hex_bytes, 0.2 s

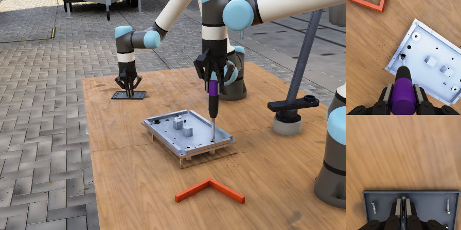R -218 604 1774, 3 100 0, -99 3 13, 5. L 114 399 1206, 0 100 0, -85 -1 52, 31. Camera 1393, -1 38 93, 100 4 0

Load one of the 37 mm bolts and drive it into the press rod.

816800807800800800E957F980D800800800800FFF
